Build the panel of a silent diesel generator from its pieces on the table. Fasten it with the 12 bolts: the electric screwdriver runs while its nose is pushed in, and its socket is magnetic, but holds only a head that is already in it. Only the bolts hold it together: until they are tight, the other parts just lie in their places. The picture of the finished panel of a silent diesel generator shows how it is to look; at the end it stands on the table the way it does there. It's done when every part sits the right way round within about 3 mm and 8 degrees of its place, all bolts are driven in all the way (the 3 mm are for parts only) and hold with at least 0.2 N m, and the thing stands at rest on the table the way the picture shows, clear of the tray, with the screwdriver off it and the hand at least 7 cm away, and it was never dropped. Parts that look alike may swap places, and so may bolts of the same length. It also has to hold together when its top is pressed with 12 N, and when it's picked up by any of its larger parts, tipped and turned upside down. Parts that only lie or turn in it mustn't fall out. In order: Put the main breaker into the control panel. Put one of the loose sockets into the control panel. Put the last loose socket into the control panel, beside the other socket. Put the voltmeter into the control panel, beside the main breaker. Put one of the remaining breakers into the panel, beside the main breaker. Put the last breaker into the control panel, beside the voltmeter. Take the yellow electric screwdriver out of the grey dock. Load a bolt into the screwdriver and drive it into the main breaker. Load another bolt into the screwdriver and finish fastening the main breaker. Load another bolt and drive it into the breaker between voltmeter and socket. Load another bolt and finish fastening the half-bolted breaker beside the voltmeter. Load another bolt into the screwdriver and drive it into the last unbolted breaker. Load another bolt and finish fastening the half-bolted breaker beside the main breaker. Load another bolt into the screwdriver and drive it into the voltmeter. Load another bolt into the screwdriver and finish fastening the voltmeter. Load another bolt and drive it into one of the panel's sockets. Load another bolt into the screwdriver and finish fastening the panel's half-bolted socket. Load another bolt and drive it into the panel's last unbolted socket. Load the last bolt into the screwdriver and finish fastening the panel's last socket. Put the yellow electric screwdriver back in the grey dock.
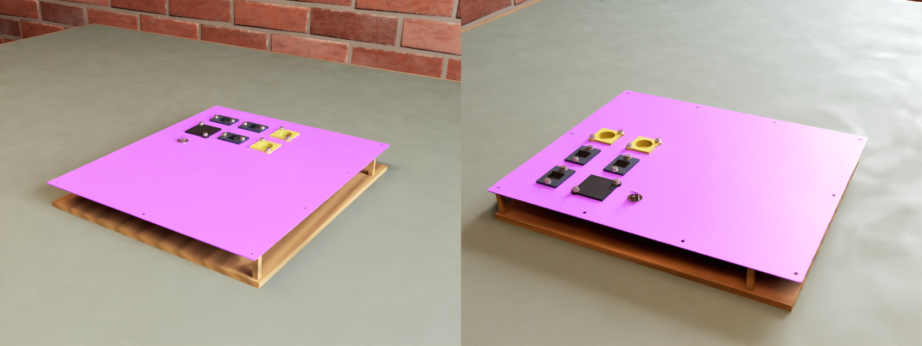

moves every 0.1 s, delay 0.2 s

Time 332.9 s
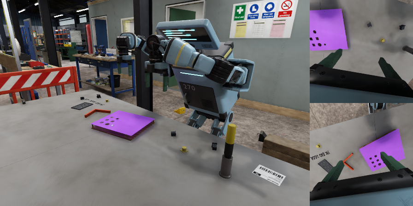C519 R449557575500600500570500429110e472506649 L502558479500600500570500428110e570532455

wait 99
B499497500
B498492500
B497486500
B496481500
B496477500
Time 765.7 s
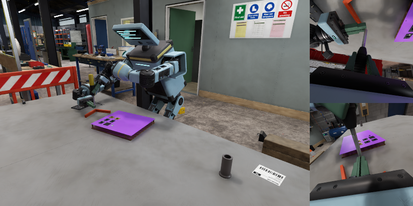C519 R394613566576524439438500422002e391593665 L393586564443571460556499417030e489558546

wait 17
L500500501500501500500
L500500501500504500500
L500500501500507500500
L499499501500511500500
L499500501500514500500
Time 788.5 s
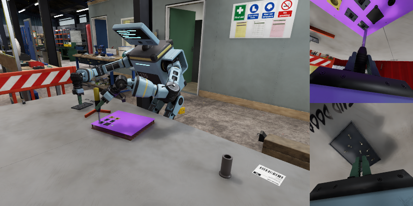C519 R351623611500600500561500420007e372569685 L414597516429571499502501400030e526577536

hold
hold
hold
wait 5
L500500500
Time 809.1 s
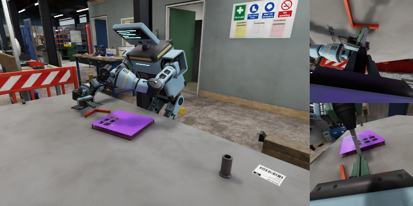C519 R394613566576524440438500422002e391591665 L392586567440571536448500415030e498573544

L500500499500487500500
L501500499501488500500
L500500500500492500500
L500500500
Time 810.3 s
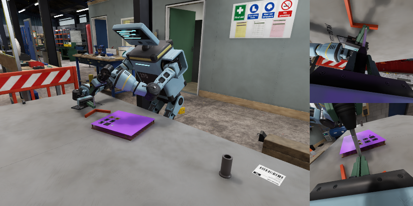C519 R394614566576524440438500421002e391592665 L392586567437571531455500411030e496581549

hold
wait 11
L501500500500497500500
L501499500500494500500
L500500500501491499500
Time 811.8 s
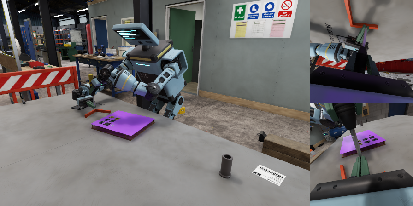C519 R394613566576524440438500422002e391591665 L392586566437571531455500411030e496581549

L499500499501488499500
L500500499500485500500
L501500498500483500500
L501500498500482500500
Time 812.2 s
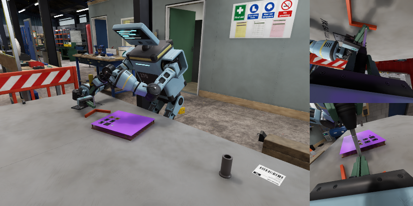C519 R394613566576524440438500421002e391591665 L392586566434571524465500406030e497582549

L501500499500482499500
L501500499500482499500
L500500499500482499500
L500500499500483499500
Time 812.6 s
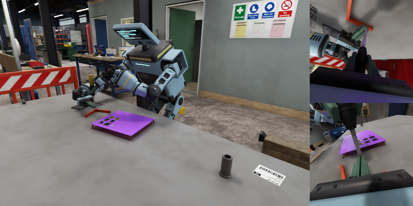C519 R394613566576524440438500421002e391591665 L392586566430571506491500400030e497584550

L501500499500482500500
L501499499500482500500
L501499499500482499500
L501499499500482499500
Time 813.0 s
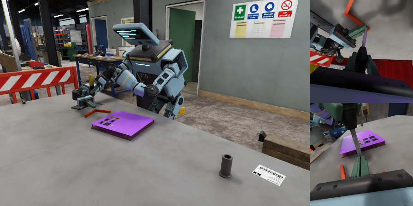C519 R394613566576524440438500421002e391591665 L392586565432571484522500402030e494585553

L501500500500482500500
L501500500500482500500
L501500500500482499500
L501500499501483499500
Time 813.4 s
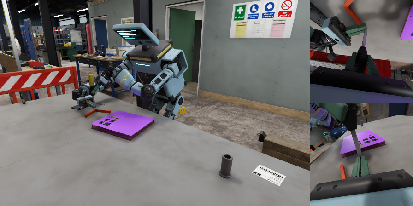C519 R394613566576523440438500421001e391591665 L392586564438571466548500412030e488586558

L501500499500484500500
L501500500500496500500
L500500501500510499500
L501500501500514499500
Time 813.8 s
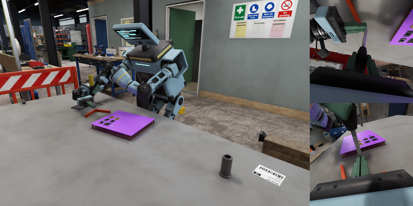C519 R394613566576524440438500421001e391591665 L392586564449571453568500426030e482585564

L501500501500511500500
L500500501500506500500
hold
hold
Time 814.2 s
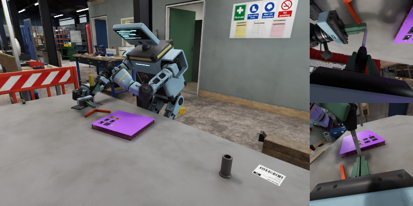C519 R394613566576524440438500422002e391591665 L393587564444571458559500420030e486586561

hold
Le494524530
hold
hold
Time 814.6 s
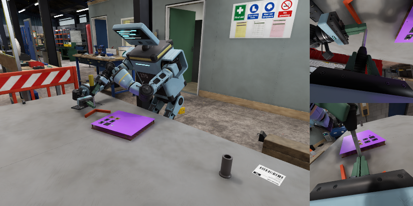C519 R394613566576524440438500422001e391591665 L392586564442571460557500418030e486586561

hold
hold
hold
hold
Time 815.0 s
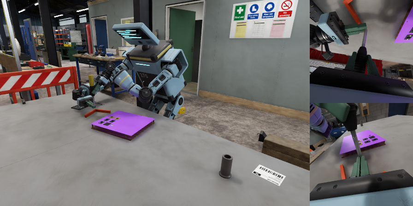C519 R394613566576524440438500421001e391591665 L392587564442571460557500418030e484592568

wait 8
R500500500500500500514
R500500500500500500508
hold
hold
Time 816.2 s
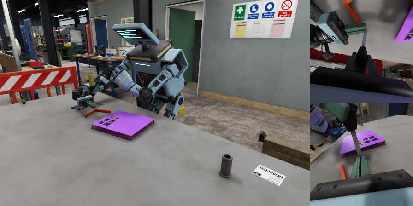C519 R394613566576524440438500422010e391591665 L392587564442571460557500418030e484592568

hold
hold
hold
hold
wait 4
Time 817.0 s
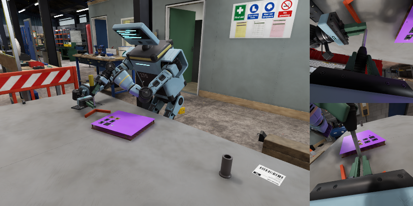C519 R394613566576524440438500421009e391591665 L392587564442571460557500418030e484592568

hold
hold
hold
hold
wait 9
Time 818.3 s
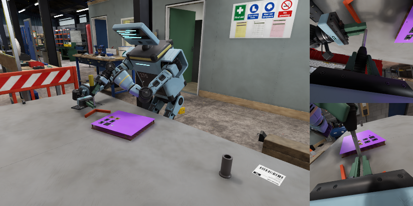C519 R394613566576524440438500421009e391591665 L392587564442571460557500418030e484592568

hold
hold
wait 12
R498499502 L500498500
R495498505 L500496500
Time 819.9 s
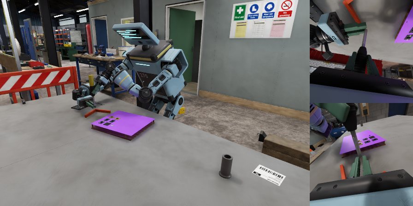C519 R394613566576524440438500421009e391591665 L392587564442571460557500418030e484592568

R490497508 L503495498500501500500
R486496511 L506495495500503500500
R483495515503502501500 L513497488500505500500
R481496519507506502500 L519498482500508500500
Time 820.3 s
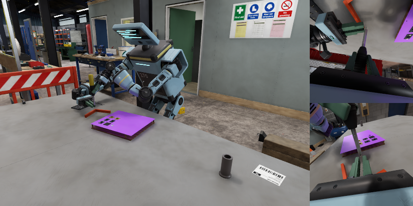C519 R392613567576524440438500422009e390591666 L392586564442571460556500417030e484591568

R483500522513510503500 L525501477500510500500
R484502524517513505500 L530504473500512500500
R484504525521516506500 L532504471500513501500
R485505527524518507503 L532504471500512500500
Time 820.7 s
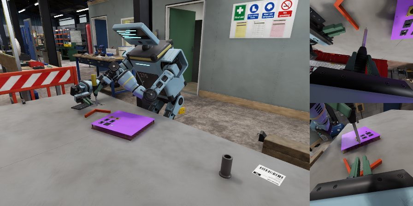C519 R383611576570533437431506428009e385591677 L401585557438572467546500411030e493594561

R485506528525519507503 L532505472500512500500
R484506530525519507496 L533505471500513500500
R484505530525519507500 L532504471500513500500
R483505531525519507500 L531504472500512500500
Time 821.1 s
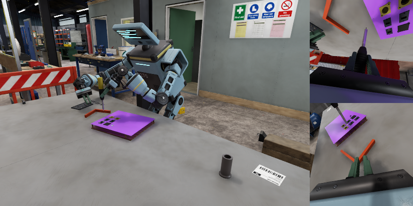C519 R378613586551558436416518449012e377585694 L413587545433571478531500405030e511597552

R483505531526519507500 L528506475500511500500
R485503531526519507500 L524507479500509500500
R485502531526519507500 L518507484500507500500
R485503531525519507500 L511507490500504500500
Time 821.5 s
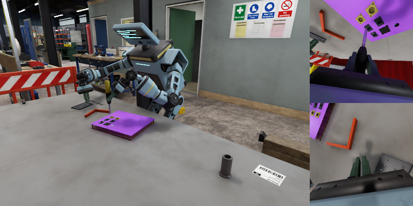C519 R369616601523587456403520488007e372575700 L428590532430571493509500400030e528597547

R488505528522516506500 L505506495500502500500
R490508524518513505500 L502504498
R493510516513510504500
R497512510508506502500
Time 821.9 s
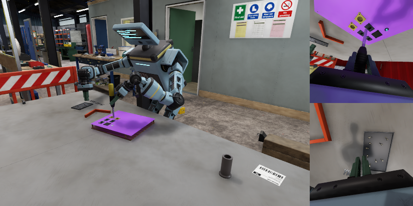C519 R364617613506598483402509519007e370569698 L434593527430571498502500400030e534597546

R499510505504502501500
R500507502
R500504500
hold
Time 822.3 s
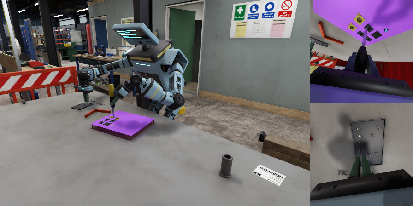C519 R361622620500600500405500532007e370570696 L434594526430571499502500400030e535597546

hold
hold
hold
hold
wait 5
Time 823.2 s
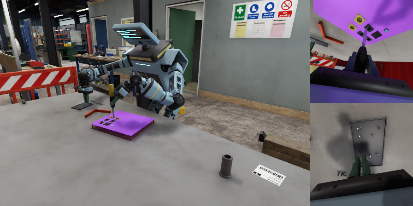C519 R361623620500600500405500532007e371570696 L434594527430571499502500400030e534597546

hold
hold
hold
hold
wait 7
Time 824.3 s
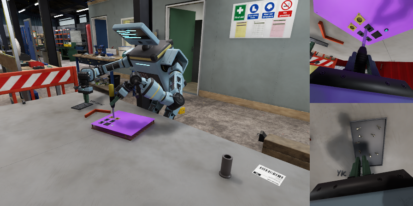C519 R361623620500600500405500532007e371570696 L434594527430571499502500400030e534597546

hold
hold
hold
hold
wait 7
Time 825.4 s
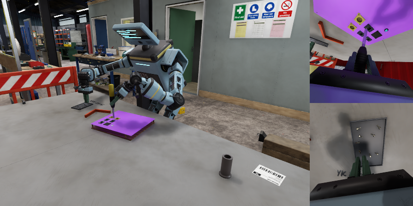C519 R361623620500600500405500532007e371570696 L434594527430571499502500400030e534597546

L500500501
L500501501
L500502501
L500502500
L500503500
L500503500
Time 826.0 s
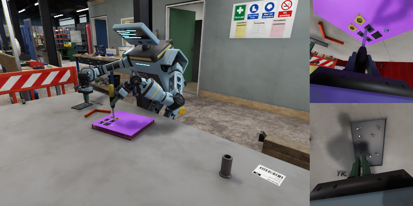C519 R361623620500600500405500532007e371570696 L434595527430571499502500400030e535597546

L500503500
L500503500
L501504500
L500498500
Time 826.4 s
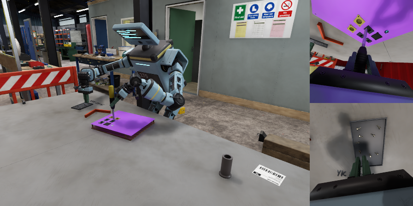C519 R361623620500600500405500532007e371570696 L434596527430571499502500400030e535598547

hold
hold
hold
hold
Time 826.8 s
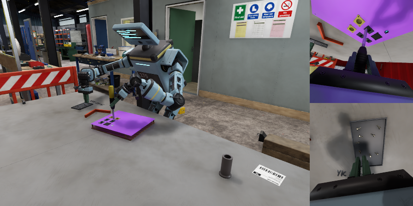C519 R361623620500600500405500532007e371570696 L434596527430571499502500400030e535598547

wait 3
L501499500
hold
L501500500
hold
L500501500
hold
hold
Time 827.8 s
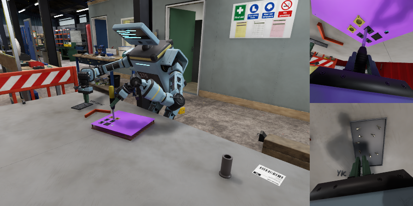C519 R361623620500600500405500532007e371570696 L434596527429571499502500400030e535598547

L501500500
hold
L500501500
hold
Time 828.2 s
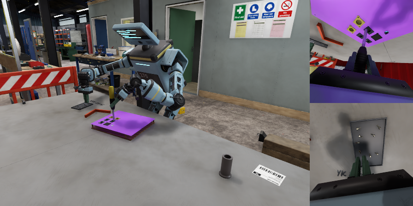C519 R361623620500600500405500532007e371570696 L434597527429571499502500400030e535598547

hold
L501500500
hold
hold
Le504495496
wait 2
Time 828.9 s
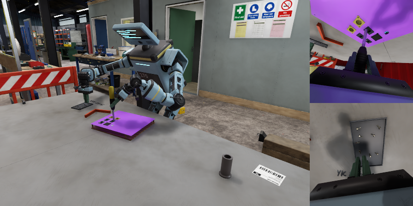C519 R361623620500600500405500532007e371570696 L434597527429571499502500400030e536598547

hold
hold
R500502500 L500502500
R500504499 L500503500
R500506498500499500500 L500505500
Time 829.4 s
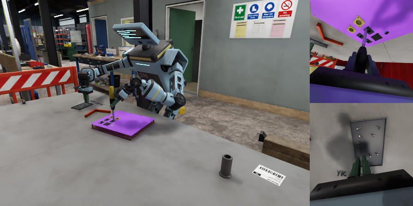C519 R361623620500600500405500532007e371570696 L434597527429571499502500400030e537597546

R500508498 L500506500
R500508498
R500508498
R500507498500499500500 L500505500
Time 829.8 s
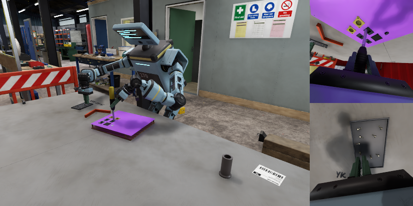C519 R361625619500600500405500531007e371571695 L434598527429570499502500400030e537597547

R500505499
R500504499
R500503499
R499502499
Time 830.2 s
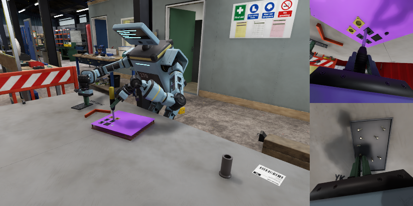C519 R361628619500600500405500530007e371572695 L434598527429570499502500400030e537598547

R499502500
L500505500
hold
R500501500500500500493
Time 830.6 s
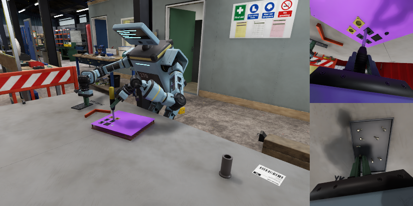C519 R361629618500600500405500530007e372573694 L434598527429570499502500400030e537598547

hold
L500505500
hold
hold
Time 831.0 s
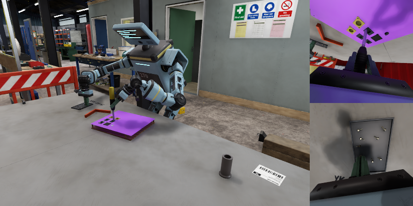C519 R361629618500600500405500530002e372573695 L434598527429570499502500400030e537598547

hold
hold
hold
hold
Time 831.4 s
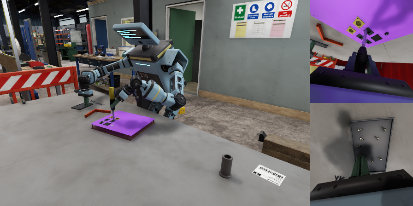C519 R361629618500600500405500530002e371573695 L434598527429570499502500400030e537598547

L500505500
hold
hold
L501505500
